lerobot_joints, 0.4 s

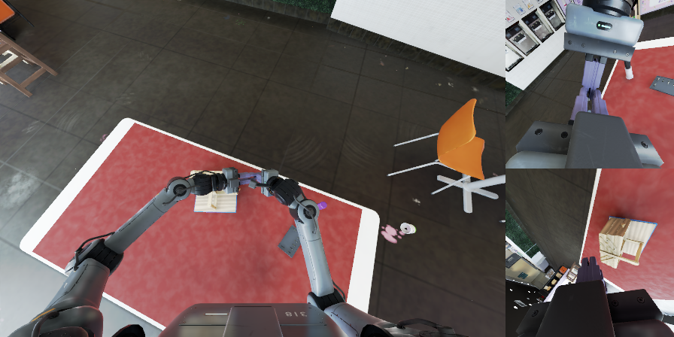R joints -10 -4 -13 115 -33 -65 126, 449 -23 363, 52 42 -74, -82 0 -57, 2. L joints 17 37 -46 101 -36 2 -7, 440 2 373, 26 -89 -37, -82 0 -57, 13. Torso joints 702. Base. Head 0 69. Camera 216 0 1050, 36 0 -93, 0 -100 0
{"right_j1.pos": -9.8, "right_j2.pos": -3.8, "right_j3.pos": -12.8, "right_j4.pos": 114.9, "right_j5.pos": -32.6, "right_j6.pos": -64.8, "right_j7.pos": 126.4, "right_grip.pos": 2, "left_j1.pos": 17.3, "left_j2.pos": 37.2, "left_j3.pos": -45.7, "left_j4.pos": 101.4, "left_j5.pos": -35.5, "left_j6.pos": 2.0, "left_j7.pos": -7.4, "left_grip.pos": 14, "t1.pos": 702.4, "forward.pos": 0.0, "left.pos": 0.0, "turn_left.pos": 0.0, "pan.pos": -0.1, "tilt.pos": 68.7}

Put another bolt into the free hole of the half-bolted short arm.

{"right_j1.pos": -9.8, "right_j2.pos": -3.8, "right_j3.pos": -12.7, "right_j4.pos": 114.9, "right_j5.pos": -32.6, "right_j6.pos": -64.8, "right_j7.pos": 126.4, "right_grip.pos": 2, "left_j1.pos": 17.3, "left_j2.pos": 37.4, "left_j3.pos": -45.5, "left_j4.pos": 101.8, "left_j5.pos": -35.7, "left_j6.pos": 1.9, "left_j7.pos": -7.1, "left_grip.pos": 14, "t1.pos": 702.4, "forward.pos": 0.1, "left.pos": 0.0, "turn_left.pos": 0.0, "pan.pos": 0.0, "tilt.pos": 68.7}
